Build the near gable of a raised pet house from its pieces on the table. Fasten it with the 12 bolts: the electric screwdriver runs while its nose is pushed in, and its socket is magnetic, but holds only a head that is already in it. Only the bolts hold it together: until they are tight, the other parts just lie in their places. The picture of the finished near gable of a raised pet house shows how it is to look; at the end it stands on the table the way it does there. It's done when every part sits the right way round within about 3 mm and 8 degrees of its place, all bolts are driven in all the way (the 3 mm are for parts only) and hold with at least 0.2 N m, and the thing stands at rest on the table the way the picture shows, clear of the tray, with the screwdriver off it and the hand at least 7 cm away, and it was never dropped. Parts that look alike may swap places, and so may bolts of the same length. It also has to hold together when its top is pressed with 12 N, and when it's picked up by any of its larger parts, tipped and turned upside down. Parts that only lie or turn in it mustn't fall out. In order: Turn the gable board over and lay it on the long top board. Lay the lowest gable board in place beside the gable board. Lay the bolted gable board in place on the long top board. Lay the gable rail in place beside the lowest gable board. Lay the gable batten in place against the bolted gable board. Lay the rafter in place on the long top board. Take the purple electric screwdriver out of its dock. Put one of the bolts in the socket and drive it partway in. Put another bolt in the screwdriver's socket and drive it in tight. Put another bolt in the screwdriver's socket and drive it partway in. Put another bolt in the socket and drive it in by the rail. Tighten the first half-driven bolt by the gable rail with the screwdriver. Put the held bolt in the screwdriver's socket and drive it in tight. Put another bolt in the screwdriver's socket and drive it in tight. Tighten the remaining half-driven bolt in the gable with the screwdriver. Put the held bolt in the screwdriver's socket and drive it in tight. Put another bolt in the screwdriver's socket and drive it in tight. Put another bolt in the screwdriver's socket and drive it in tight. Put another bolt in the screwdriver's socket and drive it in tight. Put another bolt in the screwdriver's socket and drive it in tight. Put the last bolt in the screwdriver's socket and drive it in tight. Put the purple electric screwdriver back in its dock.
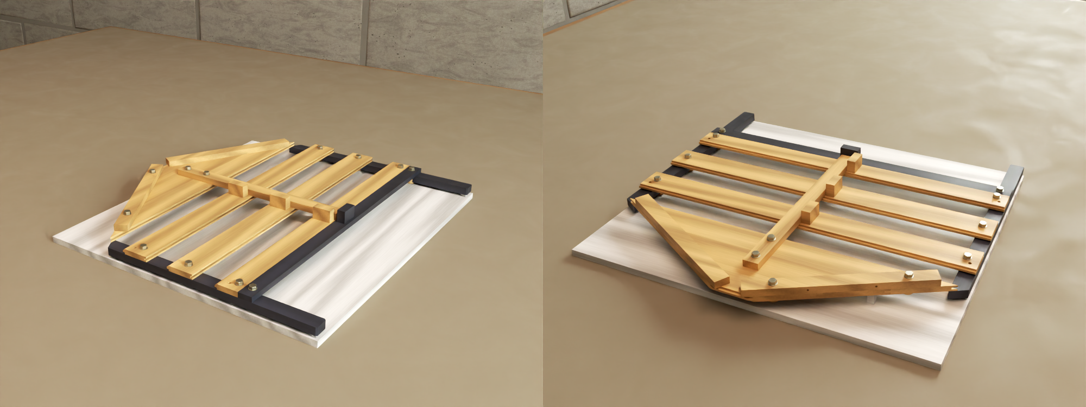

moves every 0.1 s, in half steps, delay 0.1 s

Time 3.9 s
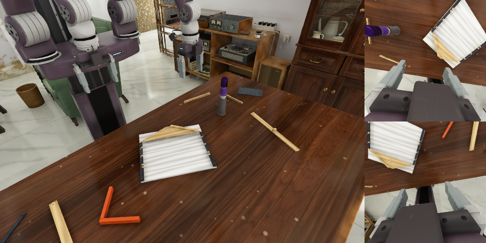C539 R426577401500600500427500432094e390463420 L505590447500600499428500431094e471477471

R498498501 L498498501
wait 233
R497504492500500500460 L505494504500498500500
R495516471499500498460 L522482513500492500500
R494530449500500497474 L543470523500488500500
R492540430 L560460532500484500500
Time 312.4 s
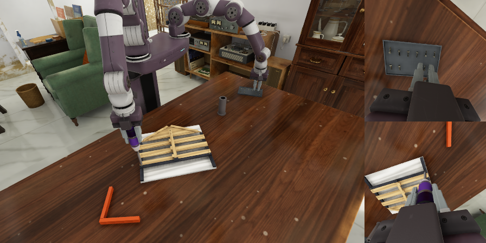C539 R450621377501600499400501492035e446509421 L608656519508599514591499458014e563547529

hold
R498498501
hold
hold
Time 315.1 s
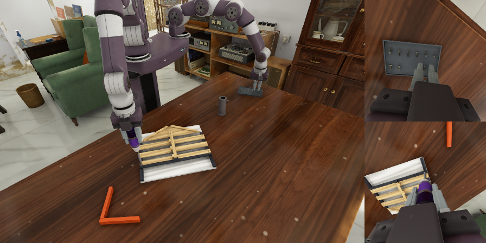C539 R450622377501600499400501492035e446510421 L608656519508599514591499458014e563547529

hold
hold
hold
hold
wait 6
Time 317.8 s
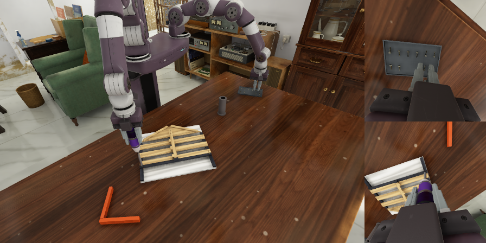C539 R450623377501600499400501492035e446510420 L608656520508599514591499458014e563547529

hold
hold
R498496504
R498498504
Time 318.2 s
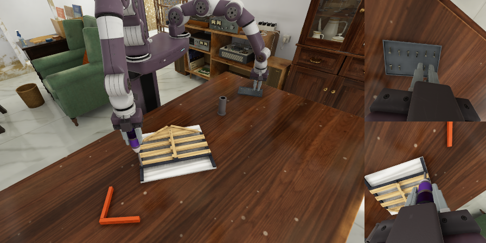C539 R450623377501600499400501492035e446510420 L608656519508599514591499458014e563547529

hold
R500498503
R500498503
R500498503
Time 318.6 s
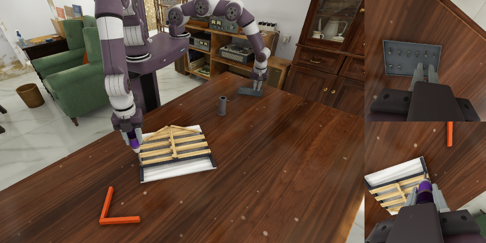C539 R450623377501600499400501492035e446511420 L608656520508599514591499458014e563547529

R500500503
R500502503
hold
R498496501
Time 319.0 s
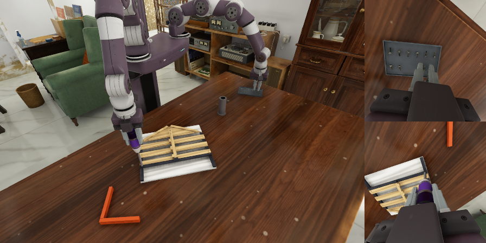C539 R450624377501600499400501492035e446511420 L608656520508599514591499458014e563547529

hold
hold
hold
hold
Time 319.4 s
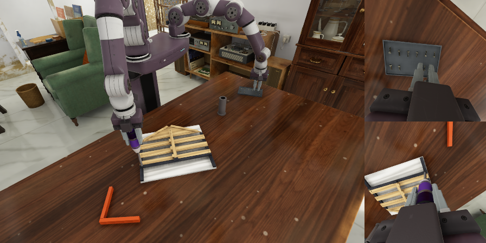C539 R450623377501600499400501492035e446511420 L608656520508599514591499458014e563547529

R500496503
hold
hold
hold
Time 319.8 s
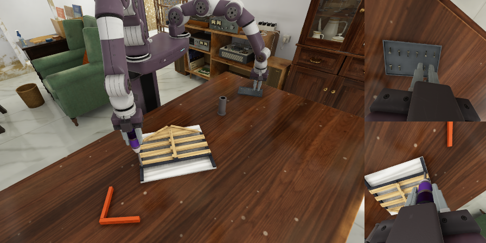C539 R450623377501600499400501492035e446511420 L608656520508599514591499458014e563547529

hold
hold
hold
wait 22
R498498504 L500508503500500500496
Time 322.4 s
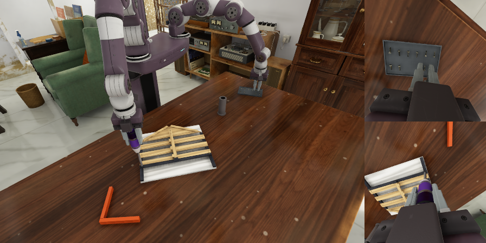C539 R450623377501600499400501492035e446511420 L608656520508599514591499458014e563547529

R498502504 L501524504501502502500
R500506503 L501528504
R500508503 L498522501
R500506503 L498512501
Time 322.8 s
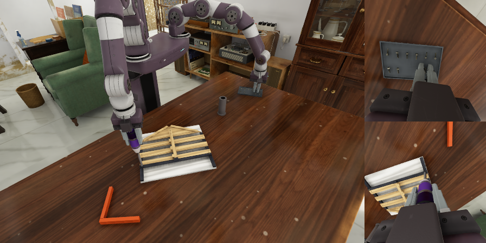C539 R450624377501600499400500492035e446511420 L609661520507599515590500457010e563552529

hold
R500504503 L498498501500500500497
hold
R500502503
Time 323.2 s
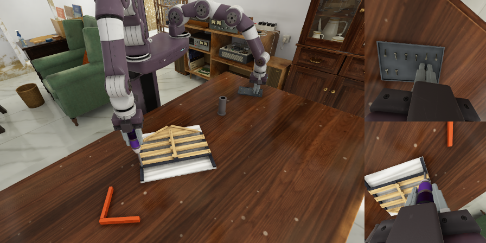C539 R450624377501600499400501492035e446511420 L608662520507599515590500457003e563553529

R496502505
L500498500496500501500
R494502505 L499500498488500504500
R497502502 L498500497483500508500
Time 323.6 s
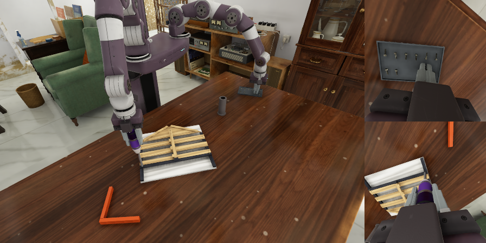C539 R450624377501600498400501492035e446511420 L609662520507599513590500457003e563552530

R498502501 L496500498482500509500
R501502502 L498500497485500506500
R502502503 L498502501
R502504506 L498502501498500501495
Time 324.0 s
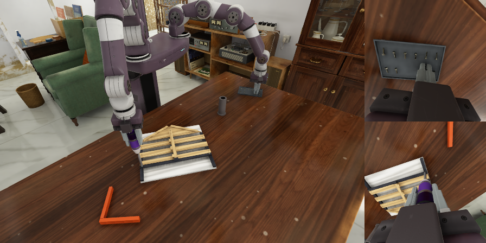C539 R450624377501600499400501492035e446511420 L608663519502600502590499457003e565553534

hold
R498502507 L498500501
hold
R495504504
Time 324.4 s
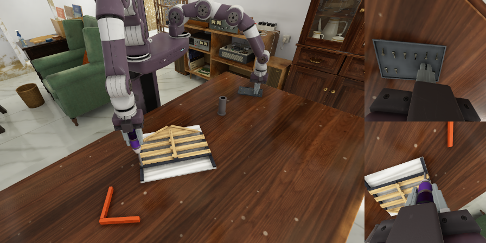C539 R450624377501600498400501492035e446511420 L608663519501600502590500457002e565553534

hold
R497504502
hold
R500500503
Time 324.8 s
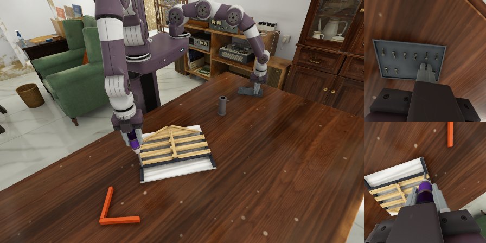C539 R450624377501600499400501492035e446511420 L608663519501600502590500457002e565553534

R500496503
hold
hold
hold
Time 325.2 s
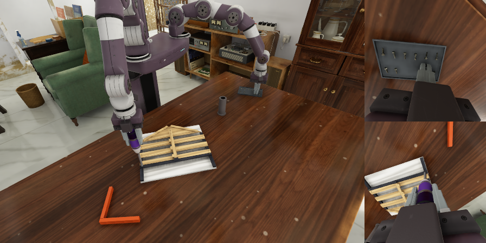C539 R450624377501600499400501492035e446511420 L608663519501600502590500457002e565553534

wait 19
L498496501
L497476500
R500502503 L495450494497500500500
R498506504 L482434473487500500500
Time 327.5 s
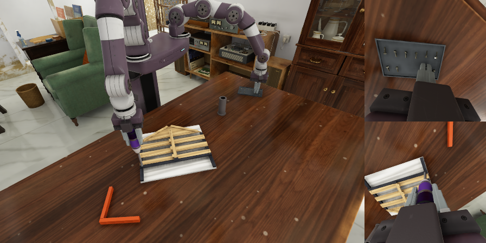C539 R450624377501600499400500492035e446511420 L608658518502600501590499457002e564548534

R498508504 L465432451480500500500
L449444436473502501500
L438458429467502503500
L433464428464502505500
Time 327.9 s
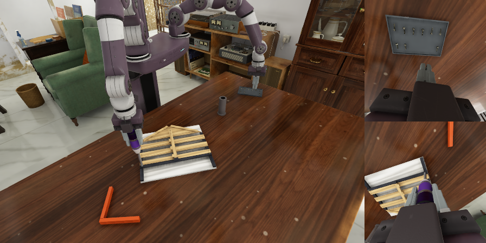C539 R450625377501600499400501492035e446511420 L598647506502599484590491457002e560533532

L428464429463504508500
L424464432463506511500
R498504504 L420464435462508513500
L420462438463510518500
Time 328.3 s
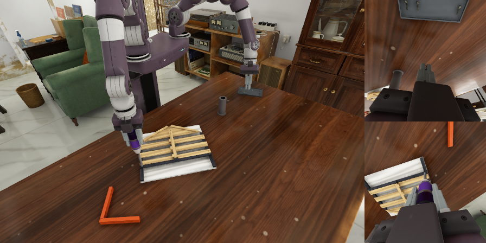C539 R450625377501600499400501492035e446511420 L582639492495591460589486457002e553527531

L417460440465512519500
R500504503 L414460447466514521500
L413462455470514523500
L429470466476512521500
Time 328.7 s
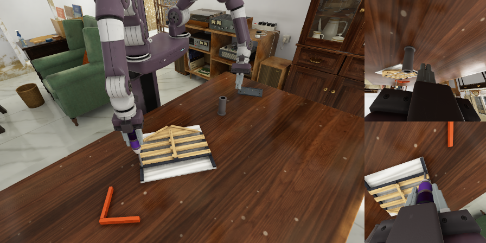C539 R450625377501600499400501492035e446512419 L564632481478578442587489452002e549525530

R498504504 L451478479484508515500
L473486488489506508500
R498504504 L485492494494504505500
L492496499
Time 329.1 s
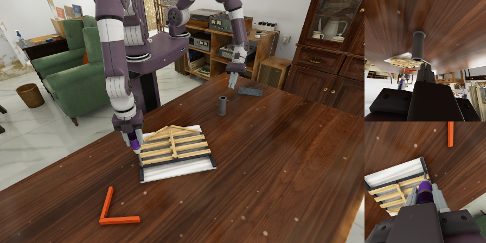C539 R450625377501600499400501492035e446512419 L557629477469571437585491449002e549526529

L496496501
L498498501498500501500
R500504503 L498498501
hold
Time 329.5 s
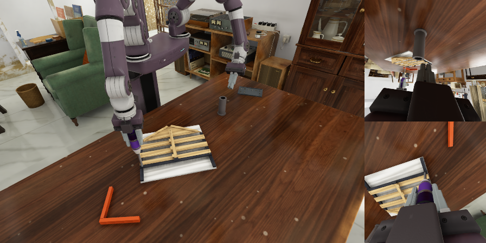C539 R450625377501600499400501492035e446512419 L557628477469570436585492449002e549526529

hold
R498504504
hold
R497504502
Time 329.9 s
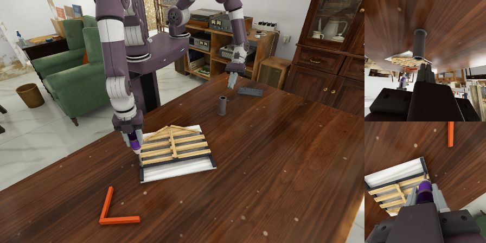C539 R450625377501600499400501492035e446512419 L556628477469570436585491449002e549526529

hold
hold
hold
R500502503
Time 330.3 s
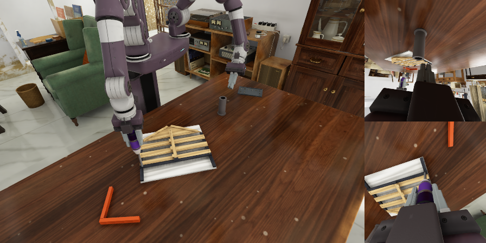C539 R450625377501600499400501492035e446512419 L557628477469570436585492449002e549526529

hold
hold
R498504504
hold
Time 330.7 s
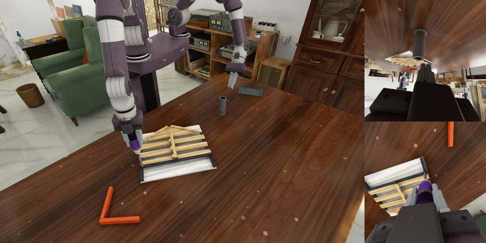C539 R450625377501600499400501492035e446512419 L556628477469570436585492449002e549526529

hold
hold
hold
hold
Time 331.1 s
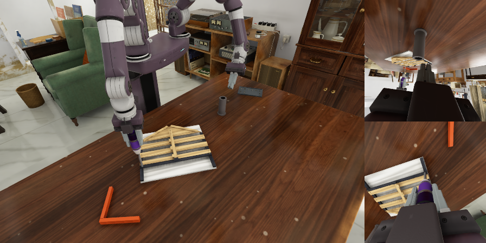C539 R450625377501600499400501492035e446512419 L557628477469570436585492449002e549526529

hold
hold
hold
R500498503
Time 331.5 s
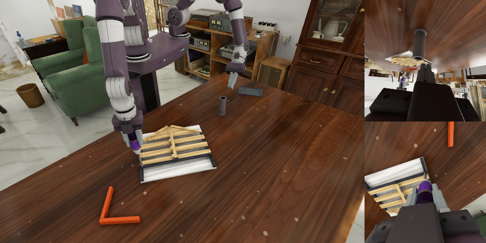C539 R450625377501600499400501491035e446512419 L557628477469570436585492449002e549526529

R500492503
hold
R500496503
hold
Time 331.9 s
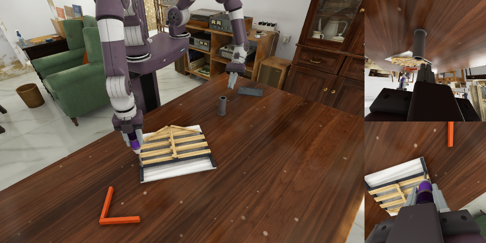C539 R450625377501600499400501492035e446511420 L556628477469570436585492449002e549526529

hold
hold
hold
hold
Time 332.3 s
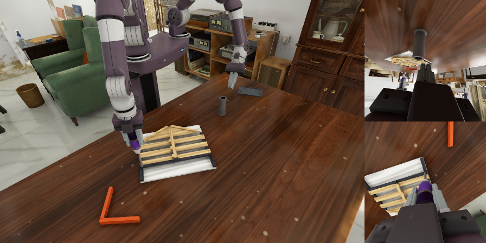C539 R450625377500600499400500492035e446511420 L556628477469570436585492449002e549526529

hold
hold
hold
hold
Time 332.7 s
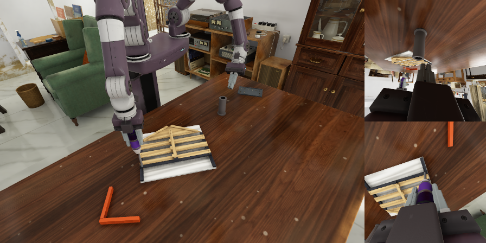C539 R450625377501600499400500492035e446511420 L556628477469570436585492449002e549526529

hold
hold
hold
hold
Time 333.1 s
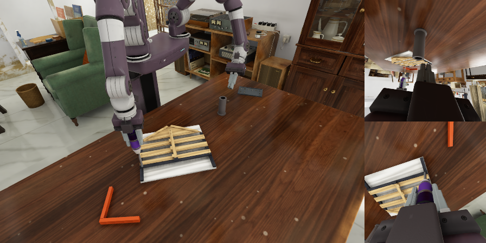C539 R450625377500600499400500492035e446511420 L556628477469570436585492449002e549526529

hold
hold
hold
hold
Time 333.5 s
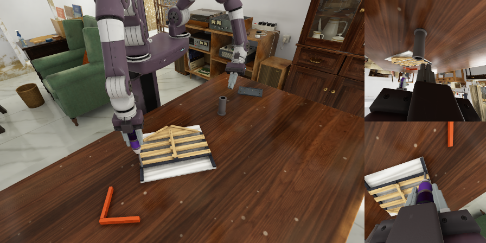C539 R450625377500600499400500492035e446511420 L556628477469570436585492449002e549526529

hold
hold
hold
hold
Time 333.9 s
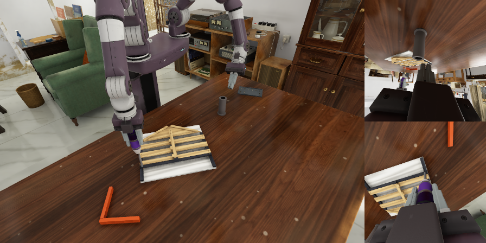C539 R450625377500600499400500492035e446511420 L556628477469570436585492449002e549526529

hold
hold
hold
hold
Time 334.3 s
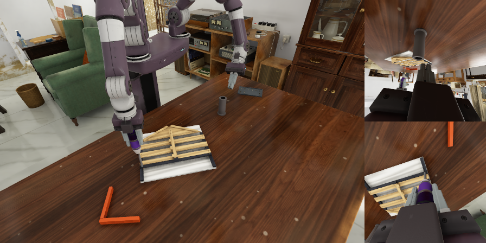C539 R450625377500600499400500492035e446511420 L556628477469570436585492449002e549526529

hold
hold
hold
hold
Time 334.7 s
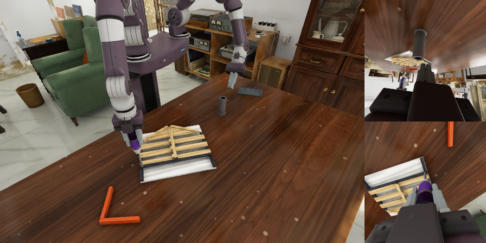C539 R450625377500600499400500492035e446511420 L556628477469570436585492449002e549526529

hold
hold
hold
hold
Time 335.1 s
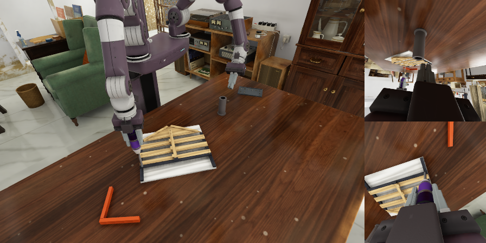C539 R450625377501600499400500492035e446512419 L556628477469570436585492449002e549526529

hold
hold
hold
hold
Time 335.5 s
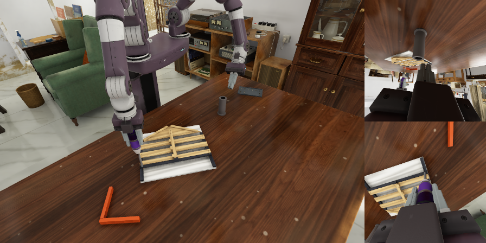C539 R450625377501600499400500492035e446512419 L556628477469570436585492449002e549526529

hold
hold
hold
hold
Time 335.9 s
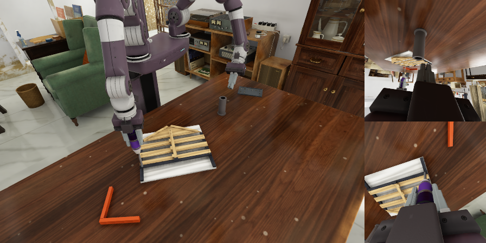C539 R450625377501600499400500492035e446512419 L556628477469570436585492449002e549526529

hold
hold
hold
hold
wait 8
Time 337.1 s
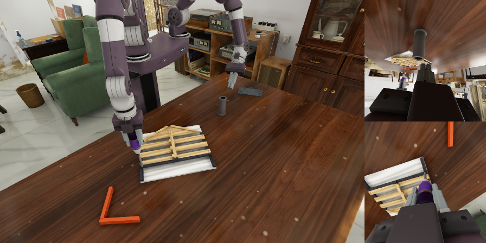C539 R450625377501600499400500492035e446512419 L556628477469570436585492449002e549526529

hold
hold
hold
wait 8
R497496502500500497500
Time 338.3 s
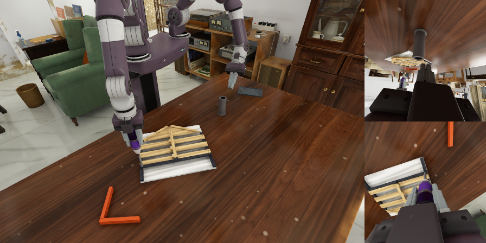C539 R450625377501600499400500492035e446512419 L556628477469570436585492449002e549526529

R488496501501500492500 L498498501
R480496500501500484500
R471496502501500482500
R466498501501500479500
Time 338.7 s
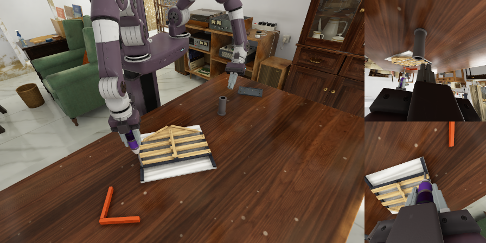C539 R447625377510599500401510492035e440512419 L556628477469570436585492449002e549526529

R460500500502500476500
R457502500502500473500
R457504500501502472500
R462502499501502474500
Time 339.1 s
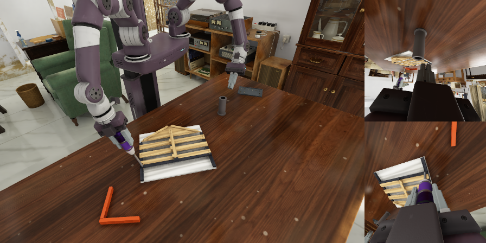C539 R440626376531595502405531492035e427518417 L556628477469570436585492449002e549526529

R469498499499500483500
R479492499497500490500
R488486501
R498474504
